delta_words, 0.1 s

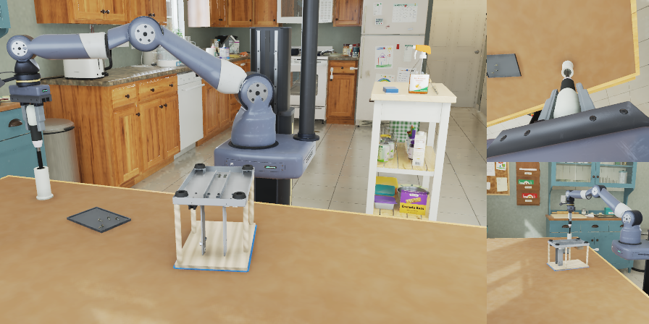R -611 263 1292, 1 100 1, -93 1 37, 35. Base. Camera 484, 0 28 96, 100 0 0

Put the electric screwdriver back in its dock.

R down 33 tipaway 0 close 33 B500500500
